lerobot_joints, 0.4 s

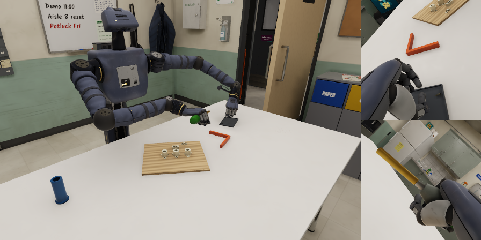R joints 63 12 -86 98 -5 -61 67, 584 130 160, 58 15 -80, 66 49 57, 0, tips 36 63 103, 20 34 72, 5 33 72, -9 28 69, -21 28 68. L joints 62 81 -90 68 143 -64 -87, 429 514 48, -10 -15 -98, -59 81 -7, 3, tips 18 -34 107, 18 -60 108, 7 -44 74, -10 -40 66, -22 -39 60. Torso joints 661. Camera 1186 -616 624, -66 63 -41, 69 73 0
{"right_j1.pos": 63.5, "right_j2.pos": 11.5, "right_j3.pos": -85.6, "right_j4.pos": 98.0, "right_j5.pos": -5.0, "right_j6.pos": -61.3, "right_j7.pos": 66.6, "right_grip.pos": 0, "right_thumb_x.pos": 36.3, "right_thumb_y.pos": 62.7, "right_thumb_z.pos": 103.3, "right_index_x.pos": 19.5, "right_index_y.pos": 34.4, "right_index_z.pos": 72.4, "right_middle_x.pos": 5.5, "right_middle_y.pos": 33.0, "right_middle_z.pos": 72.3, "right_ring_x.pos": -8.7, "right_ring_y.pos": 28.4, "right_ring_z.pos": 69.2, "right_little_x.pos": -20.9, "right_little_y.pos": 27.6, "right_little_z.pos": 67.8, "left_j1.pos": 62.4, "left_j2.pos": 80.9, "left_j3.pos": -89.8, "left_j4.pos": 67.9, "left_j5.pos": 143.4, "left_j6.pos": -63.9, "left_j7.pos": -87.0, "left_grip.pos": 3, "left_thumb_x.pos": 17.7, "left_thumb_y.pos": -33.7, "left_thumb_z.pos": 106.6, "left_index_x.pos": 18.1, "left_index_y.pos": -59.8, "left_index_z.pos": 107.6, "left_middle_x.pos": 6.7, "left_middle_y.pos": -43.7, "left_middle_z.pos": 73.5, "left_ring_x.pos": -9.9, "left_ring_y.pos": -39.9, "left_ring_z.pos": 65.9, "left_little_x.pos": -21.7, "left_little_y.pos": -38.8, "left_little_z.pos": 59.5, "t1.pos": 661.0}

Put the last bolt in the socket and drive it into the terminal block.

{"right_j1.pos": 63.7, "right_j2.pos": 11.5, "right_j3.pos": -85.6, "right_j4.pos": 98.1, "right_j5.pos": -4.4, "right_j6.pos": -61.6, "right_j7.pos": 66.3, "right_grip.pos": 0, "right_thumb_x.pos": 34.7, "right_thumb_y.pos": 65.2, "right_thumb_z.pos": 101.6, "right_index_x.pos": 20.6, "right_index_y.pos": 44.4, "right_index_z.pos": 57.4, "right_middle_x.pos": 5.2, "right_middle_y.pos": 41.9, "right_middle_z.pos": 56.3, "right_ring_x.pos": -10.6, "right_ring_y.pos": 39.4, "right_ring_z.pos": 50.3, "right_little_x.pos": -21.7, "right_little_y.pos": 38.8, "right_little_z.pos": 47.1, "left_j1.pos": 60.9, "left_j2.pos": 80.1, "left_j3.pos": -89.8, "left_j4.pos": 67.0, "left_j5.pos": 145.0, "left_j6.pos": -64.4, "left_j7.pos": -90.0, "left_grip.pos": 3, "left_thumb_x.pos": 17.0, "left_thumb_y.pos": -33.3, "left_thumb_z.pos": 106.4, "left_index_x.pos": 17.8, "left_index_y.pos": -59.8, "left_index_z.pos": 107.6, "left_middle_x.pos": 6.6, "left_middle_y.pos": -43.7, "left_middle_z.pos": 73.7, "left_ring_x.pos": -9.9, "left_ring_y.pos": -39.9, "left_ring_z.pos": 66.6, "left_little_x.pos": -21.4, "left_little_y.pos": -38.9, "left_little_z.pos": 59.5, "t1.pos": 661.1}
